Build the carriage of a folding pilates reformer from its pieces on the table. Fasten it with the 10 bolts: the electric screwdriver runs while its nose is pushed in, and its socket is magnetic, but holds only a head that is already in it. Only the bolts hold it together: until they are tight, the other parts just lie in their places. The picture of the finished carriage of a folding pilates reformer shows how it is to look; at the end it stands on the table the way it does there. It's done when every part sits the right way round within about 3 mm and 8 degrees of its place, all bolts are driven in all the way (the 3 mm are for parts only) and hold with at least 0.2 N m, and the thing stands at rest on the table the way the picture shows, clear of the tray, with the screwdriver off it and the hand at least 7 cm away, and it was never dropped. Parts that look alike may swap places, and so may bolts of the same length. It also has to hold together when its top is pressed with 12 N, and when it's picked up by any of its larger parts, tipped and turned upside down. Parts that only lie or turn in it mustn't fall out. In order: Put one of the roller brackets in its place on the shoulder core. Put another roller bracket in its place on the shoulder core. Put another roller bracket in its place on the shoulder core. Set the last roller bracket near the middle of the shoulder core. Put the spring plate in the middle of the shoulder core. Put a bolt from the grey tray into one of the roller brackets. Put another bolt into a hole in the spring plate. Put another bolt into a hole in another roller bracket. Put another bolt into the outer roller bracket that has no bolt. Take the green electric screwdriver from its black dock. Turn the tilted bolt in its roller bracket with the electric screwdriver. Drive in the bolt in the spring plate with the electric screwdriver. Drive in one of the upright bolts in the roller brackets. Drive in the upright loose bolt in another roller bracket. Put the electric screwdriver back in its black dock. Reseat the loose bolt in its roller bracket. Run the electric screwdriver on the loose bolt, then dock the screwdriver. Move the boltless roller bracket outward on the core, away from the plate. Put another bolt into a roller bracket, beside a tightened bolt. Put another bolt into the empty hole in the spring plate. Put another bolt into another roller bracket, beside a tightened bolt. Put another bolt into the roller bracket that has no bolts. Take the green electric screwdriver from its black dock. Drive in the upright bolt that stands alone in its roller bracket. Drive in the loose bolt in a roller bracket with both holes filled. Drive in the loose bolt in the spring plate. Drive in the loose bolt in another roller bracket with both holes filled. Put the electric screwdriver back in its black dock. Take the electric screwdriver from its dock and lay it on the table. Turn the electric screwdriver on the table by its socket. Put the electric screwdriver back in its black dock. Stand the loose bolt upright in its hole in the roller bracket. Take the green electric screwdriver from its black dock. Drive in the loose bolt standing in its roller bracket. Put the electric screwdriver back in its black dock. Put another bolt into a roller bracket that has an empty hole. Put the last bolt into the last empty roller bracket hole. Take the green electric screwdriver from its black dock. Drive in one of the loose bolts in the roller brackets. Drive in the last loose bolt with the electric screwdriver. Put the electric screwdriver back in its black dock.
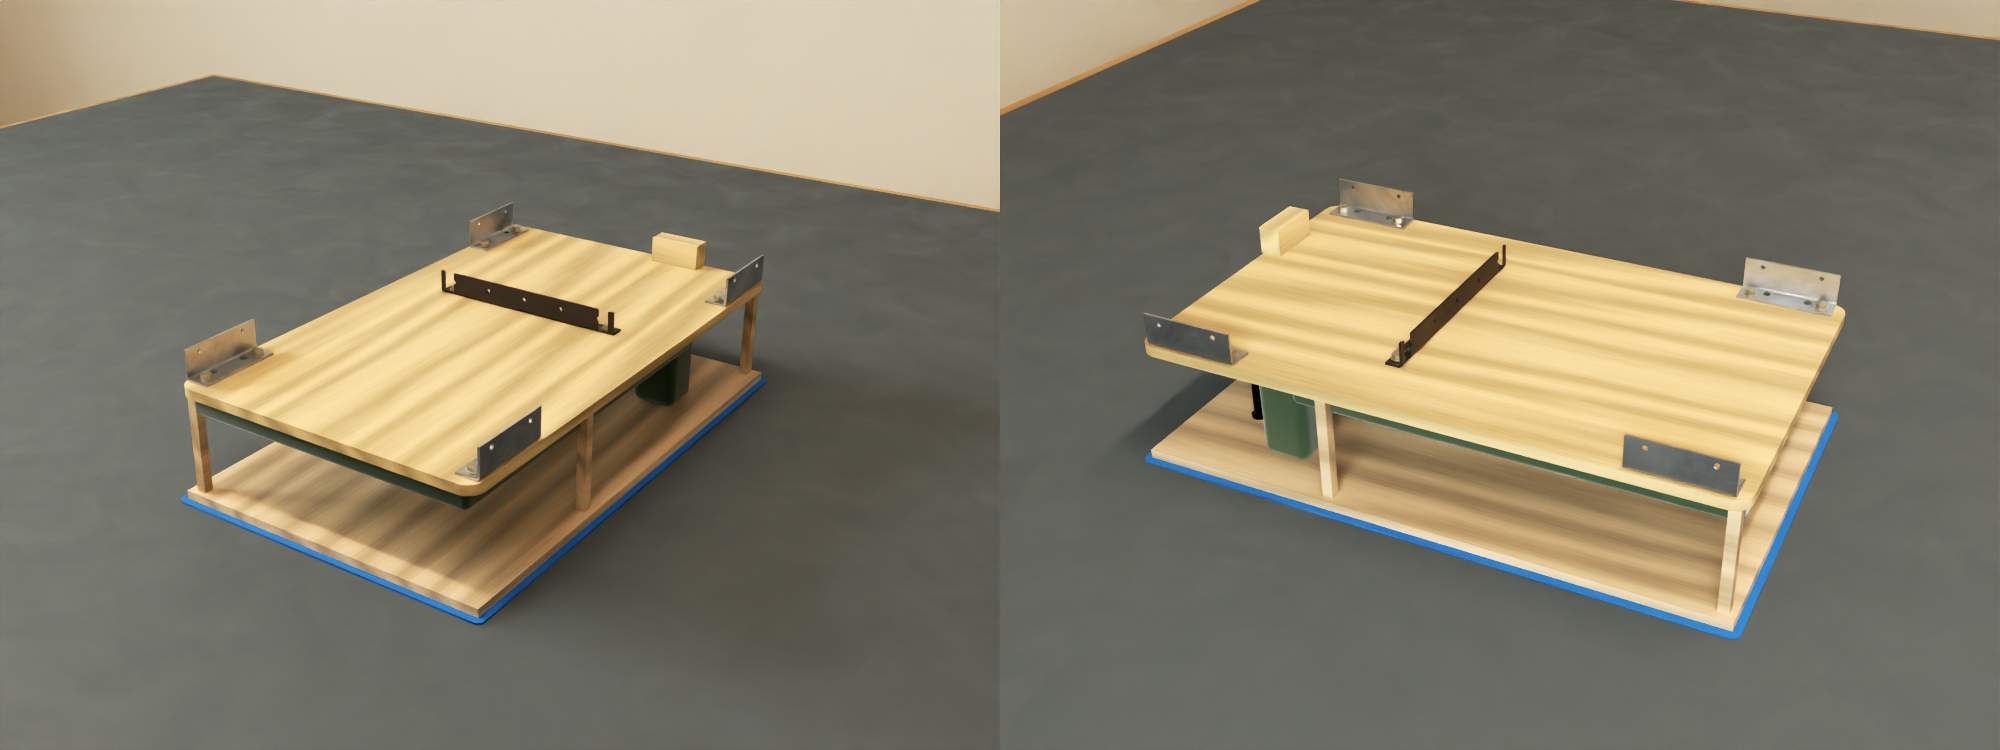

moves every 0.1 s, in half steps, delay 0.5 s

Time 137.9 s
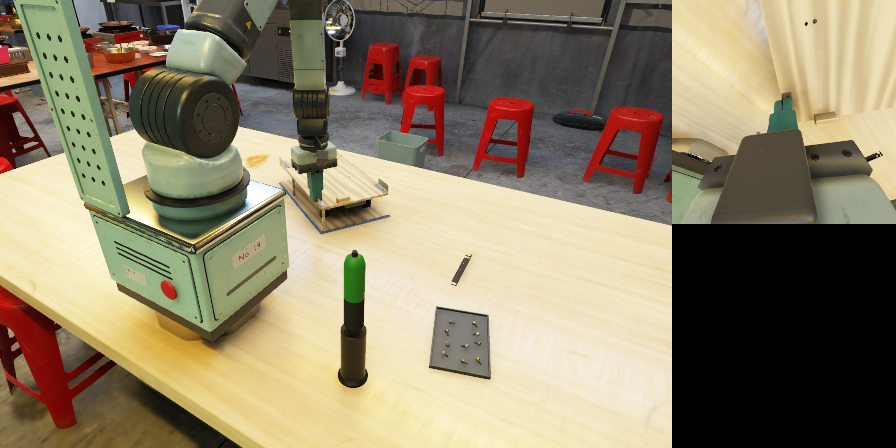C531 R488625483501600500591499541000e481487465

R500496500
R500492500500500500524
R500482500
R503472500
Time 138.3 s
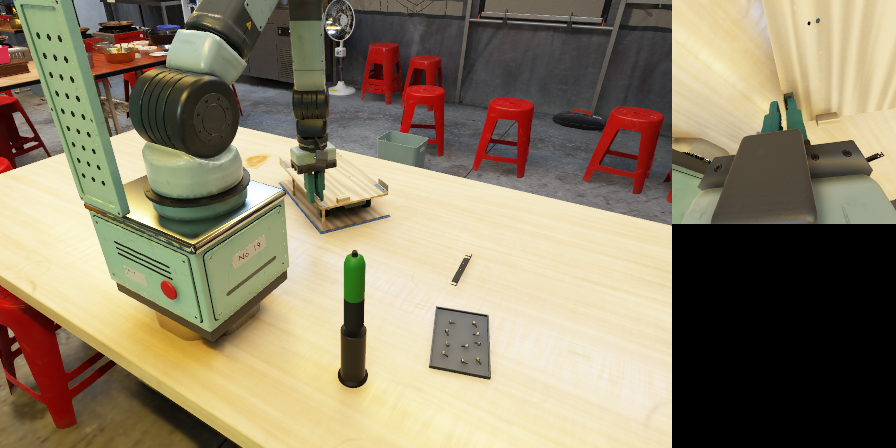C531 R487625483500600500591500542012e482487465

R504466502
R503470500
R502480499
R500490500
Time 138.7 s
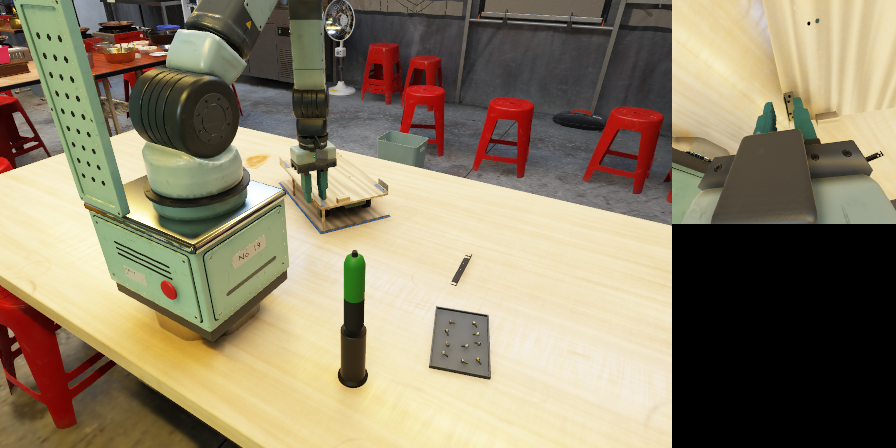C531 R487624483500600500591500542042e482486463

hold
hold
hold
hold
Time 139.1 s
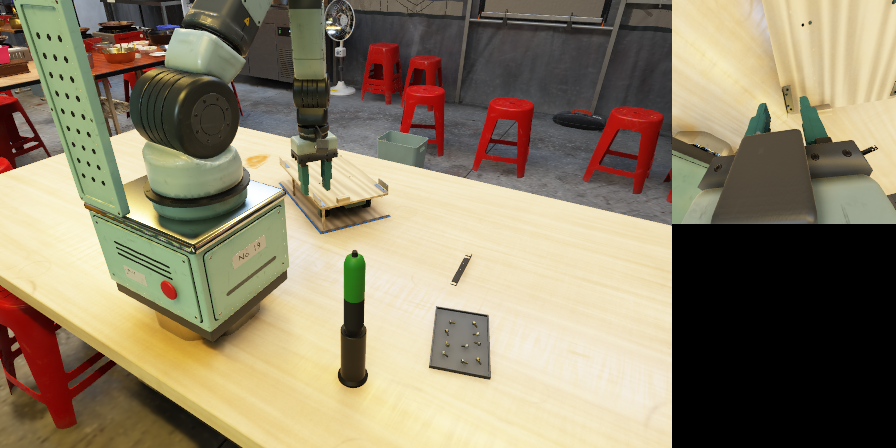C531 R488618483500600500591500541044e481481458

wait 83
R502500499
R506496492500502500500
R514490483500504500500
R526484472500508500500
R538478461500512500500
R553470445500516500500
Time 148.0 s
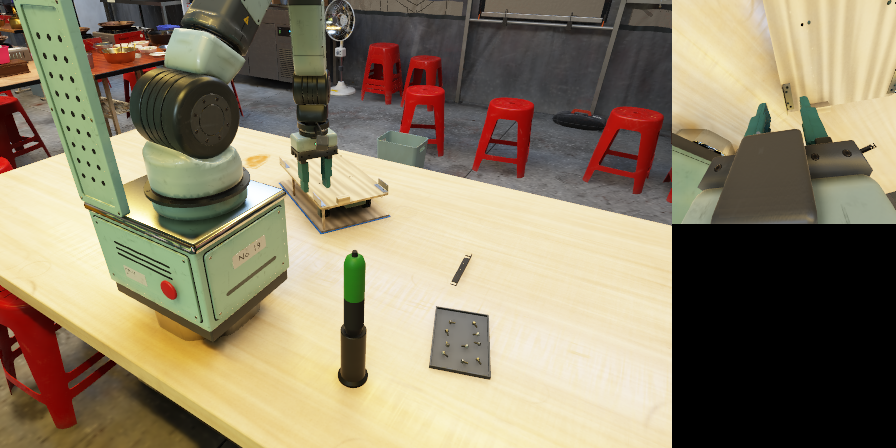C531 R488617483500600500591500542044e481481458

R563466435500520500500
R569464427500520500500
R570466425500520500500
R570470425500522500500
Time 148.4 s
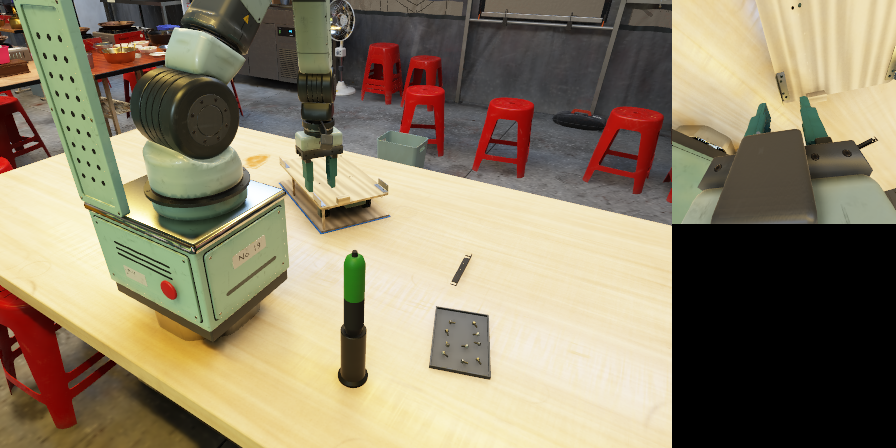C531 R493614477500600500593500536044e484478452

R566472426500522500500
R560474423500520500500
R557478419500520500500
R553486411500522500500
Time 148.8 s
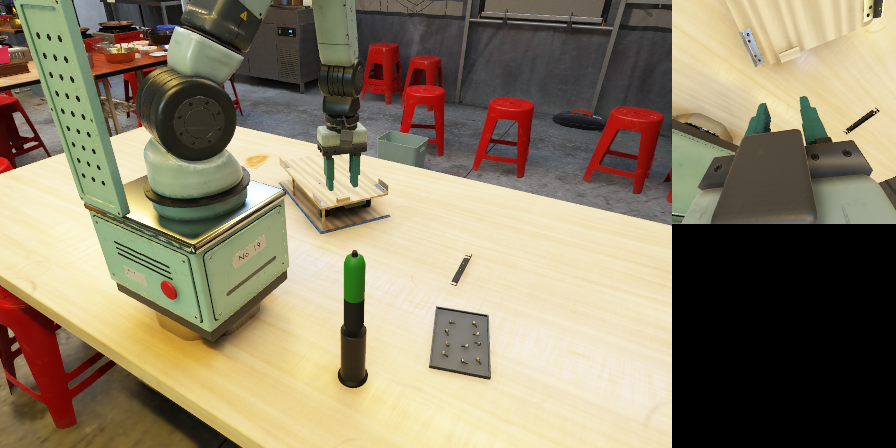C531 R507607463500600500597500523044e489473436

R550492406498522501500
R545496405498520501500
R542498402499520498500
R538500401499522498500
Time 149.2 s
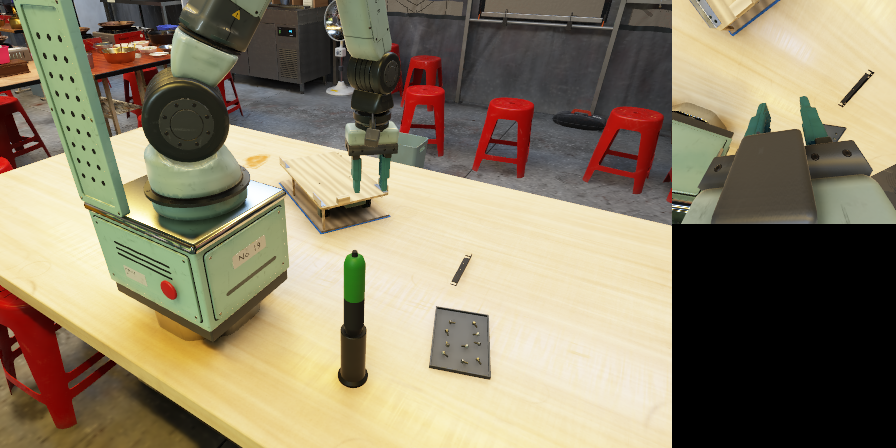C531 R520602447500600501600500508044e492471421

R538502398500522500500
R541502401500520500500
R546502401499520498500
R546506401499522498500
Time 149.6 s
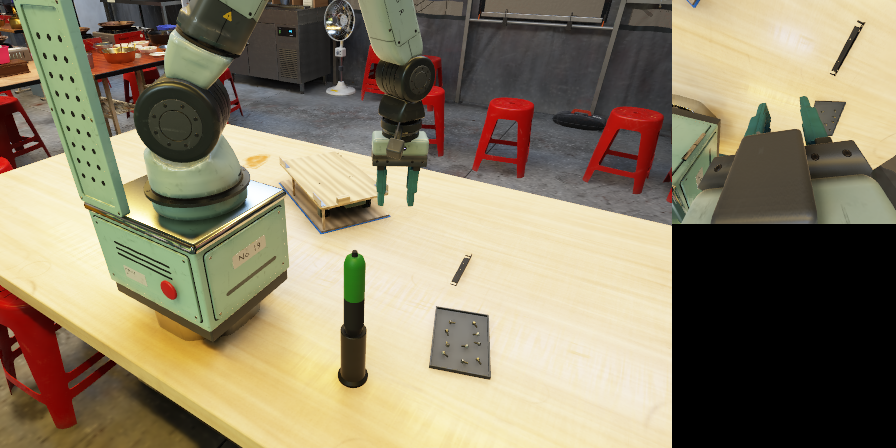C531 R530600427500600501600500493044e493471409

R542508402500522500500
R535514403500520500500
R528520404500520500500
R521526402498522501500
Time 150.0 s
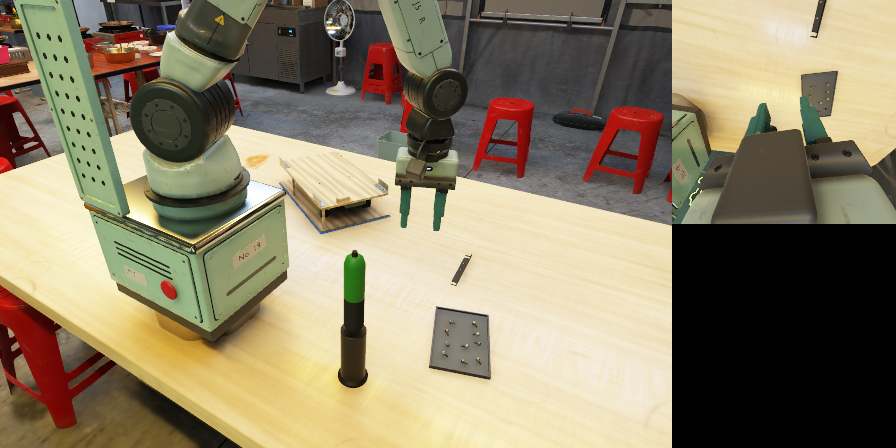C531 R538601406500600501597500478044e496473398

R513528406497522500500
R508532406499522498500
R504536404499520498500
R500538402500520500500
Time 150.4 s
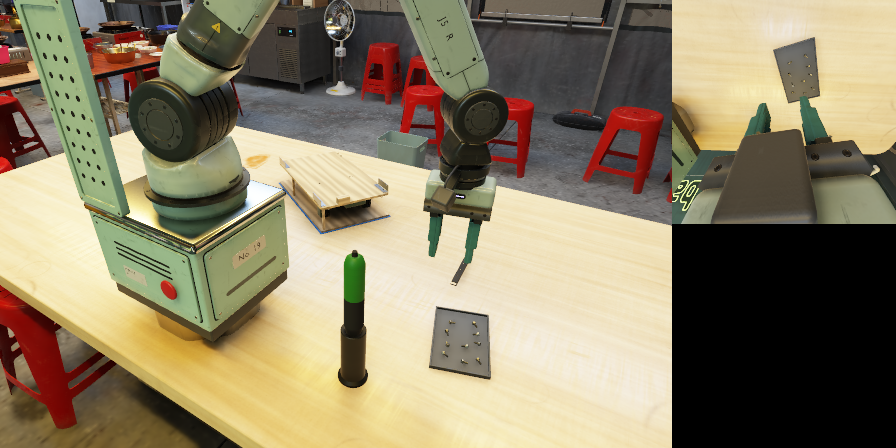C531 R546604386500600501593501463044e500478387

R500538402500520500500
R501538401500522500500
R504538404499522498500
R507536401499520498500
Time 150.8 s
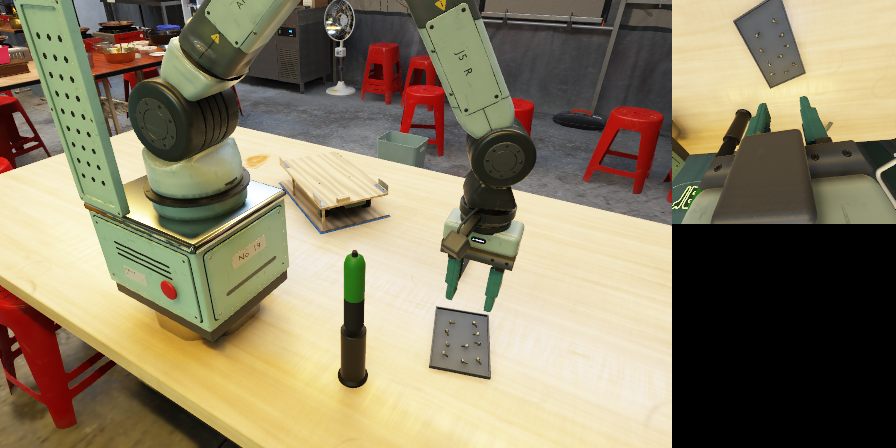C531 R548610366500600500586500449044e503484377

R508536397500520500500
R507538401500520500500
R503544410499520498500
R502546424499516498500
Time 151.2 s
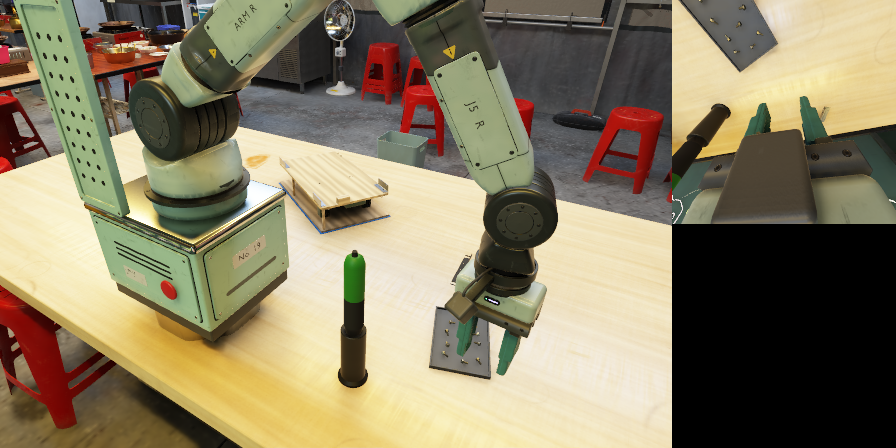C531 R549618346500600501577501436044e505493365

R504542441500512500500
R504536459500508500500
R503530476499506498500
R504524489
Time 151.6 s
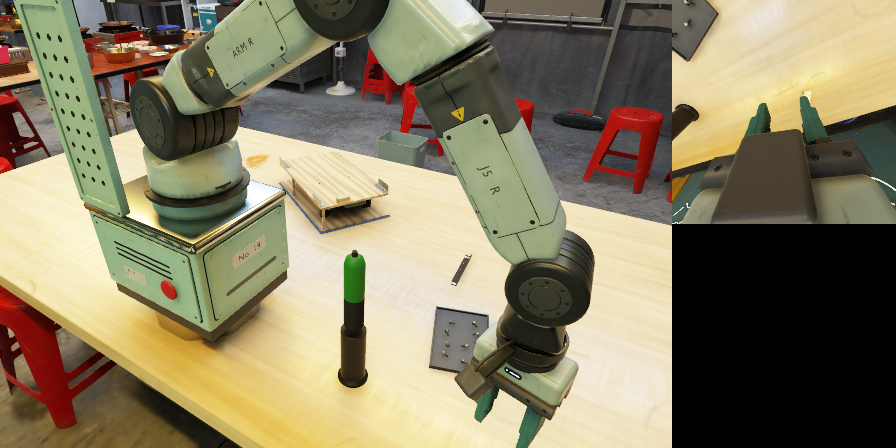C531 R550626325500600501567501426044e506505354

R502516496
hold
hold
hold
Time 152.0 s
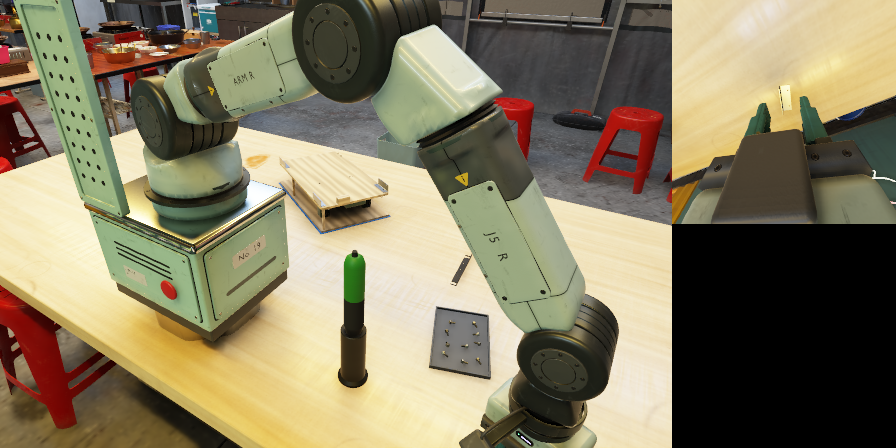C531 R551634316500600501562501422044e507515348

hold
hold
hold
hold
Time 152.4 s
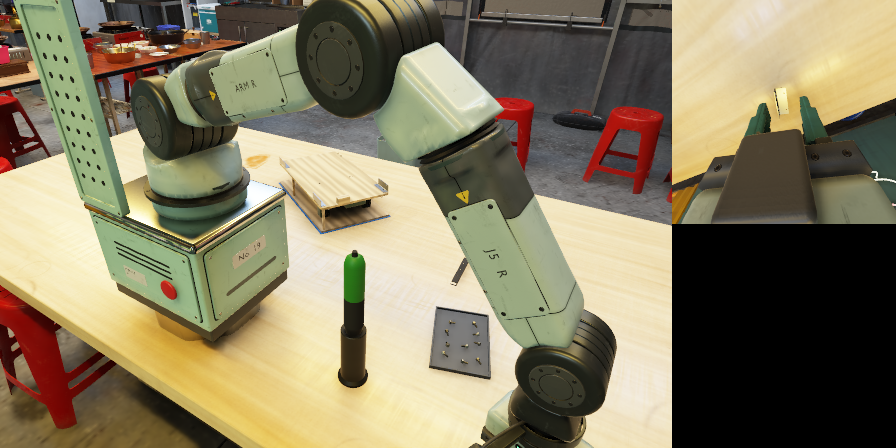C531 R551636316500600500562500421044e507517348

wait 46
R500500500500500500475
R500504500500502500500
R500506500500504500500
R502510499500506500500
R500512497500506500500
R502514499500506500500
R502512499500506500500
R500510503
R497508505
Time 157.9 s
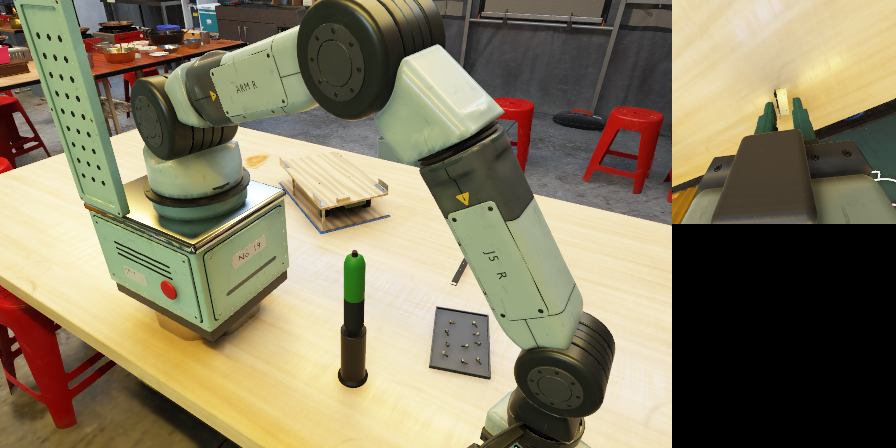C531 R551637315500600500560500420019e508517348

R495508507
R494508508
R492512509
R494512508
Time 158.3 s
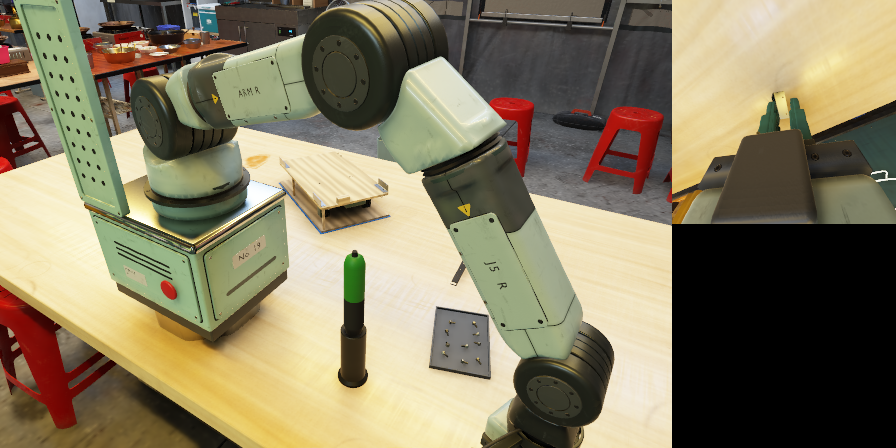C531 R551640315500600500557500418019e508520348

R495510507
hold
hold
R499498498500500500481
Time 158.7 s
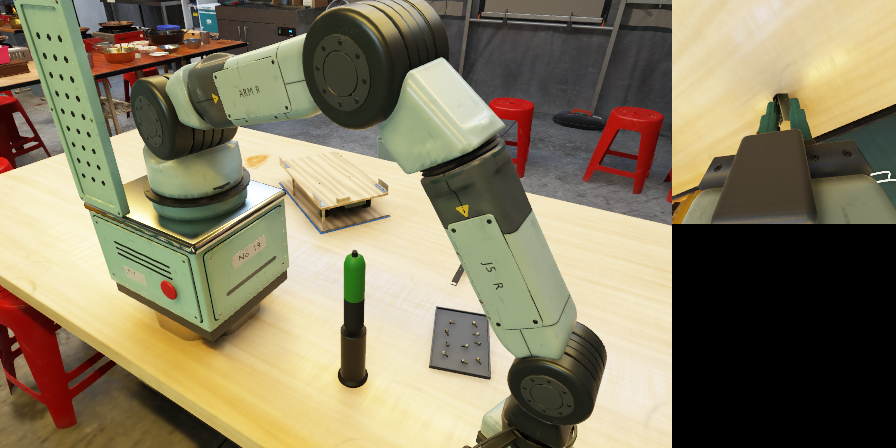C531 R550641317500600500557500418019e509519348

hold
R500498500
hold
hold
